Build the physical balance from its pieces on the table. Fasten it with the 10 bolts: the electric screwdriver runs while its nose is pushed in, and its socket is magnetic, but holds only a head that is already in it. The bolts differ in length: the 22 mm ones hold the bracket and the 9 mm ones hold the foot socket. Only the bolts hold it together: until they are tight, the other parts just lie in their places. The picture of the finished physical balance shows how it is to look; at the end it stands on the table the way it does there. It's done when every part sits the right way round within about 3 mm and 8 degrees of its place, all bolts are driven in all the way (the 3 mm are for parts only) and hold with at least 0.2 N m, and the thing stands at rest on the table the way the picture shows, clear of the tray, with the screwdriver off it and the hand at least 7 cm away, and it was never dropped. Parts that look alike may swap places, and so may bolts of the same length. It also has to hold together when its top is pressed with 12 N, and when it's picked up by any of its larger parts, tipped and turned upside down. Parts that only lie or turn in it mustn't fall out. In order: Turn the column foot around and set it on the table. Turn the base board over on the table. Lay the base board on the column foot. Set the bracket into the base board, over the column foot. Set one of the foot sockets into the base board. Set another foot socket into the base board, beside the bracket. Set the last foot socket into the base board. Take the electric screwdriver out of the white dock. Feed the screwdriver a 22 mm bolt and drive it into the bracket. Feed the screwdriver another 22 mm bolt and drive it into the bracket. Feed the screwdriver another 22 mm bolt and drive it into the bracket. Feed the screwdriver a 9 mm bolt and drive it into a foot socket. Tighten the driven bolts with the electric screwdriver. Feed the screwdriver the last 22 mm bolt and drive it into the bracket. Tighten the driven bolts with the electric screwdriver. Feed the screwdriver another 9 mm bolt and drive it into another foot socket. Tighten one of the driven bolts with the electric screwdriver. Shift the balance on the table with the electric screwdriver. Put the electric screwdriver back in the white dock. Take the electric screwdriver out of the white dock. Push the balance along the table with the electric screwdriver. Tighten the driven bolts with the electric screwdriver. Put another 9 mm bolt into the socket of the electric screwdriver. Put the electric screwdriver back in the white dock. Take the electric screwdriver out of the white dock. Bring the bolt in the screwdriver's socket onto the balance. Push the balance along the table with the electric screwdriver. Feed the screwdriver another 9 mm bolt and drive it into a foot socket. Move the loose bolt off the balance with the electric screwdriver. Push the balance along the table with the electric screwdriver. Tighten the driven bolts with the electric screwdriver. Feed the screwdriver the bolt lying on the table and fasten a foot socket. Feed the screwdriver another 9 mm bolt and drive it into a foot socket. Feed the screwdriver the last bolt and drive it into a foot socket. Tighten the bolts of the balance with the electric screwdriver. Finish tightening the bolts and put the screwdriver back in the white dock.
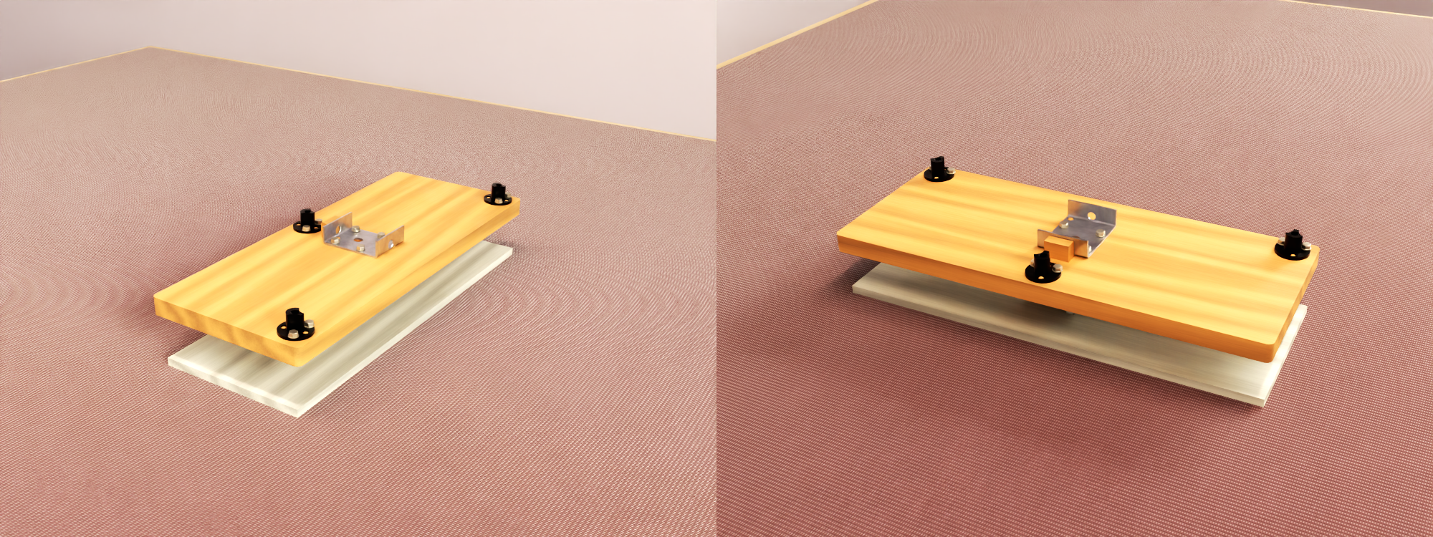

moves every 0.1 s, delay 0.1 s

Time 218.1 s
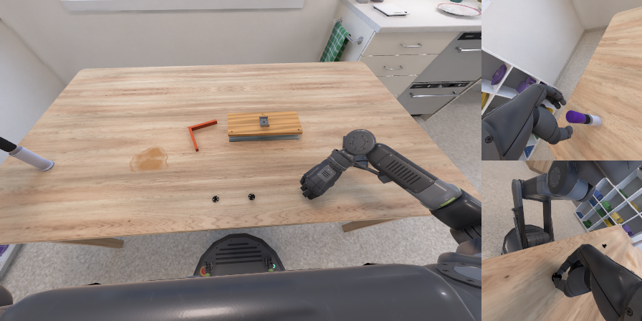C558 R562634300501600499420500439000t515535624i516555625m507544572r490540564l479539558e626586258 L312570332505599491590492457045t514483624i524424626m506423626r490460566l479460559e368547261 E497553

Rm500500497l501500497
R501497499m500500497r500500497
R501494499m500500497l500500498
R501488499m500500497r500501497l500500498
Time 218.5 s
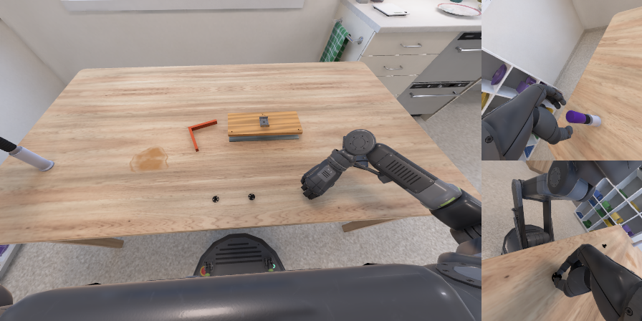C558 R562634300500600499420500439000t515535624i516555625m507544568r490540561l480539555e626586258 L312570332505599491590492457045t514483624i524424626m506423626r490460566l479460559e368547261 E497553

R501483500m500500497l500500498
R501483500m500500497r500501497l500501498
R501487499m500501498r500501498
R501493499m500501498
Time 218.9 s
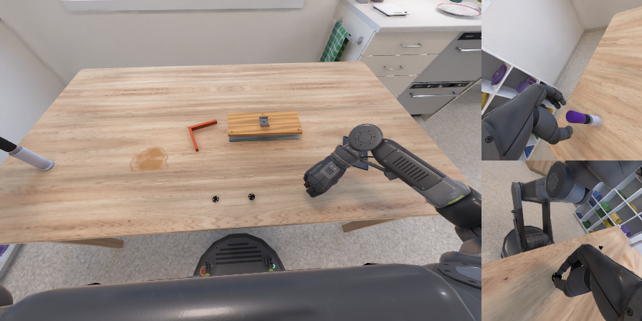C558 R562629300500600500420500439000t515535624i516555625m507544564r490541558l479540552e626584258 L312570332505599491590492457045t514483624i524424626m506423626r490460566l479460559e368547261 E497553

Rr500501499l500501499
Rr500501499
hold
Rl500501500
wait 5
Rt502509497
hold
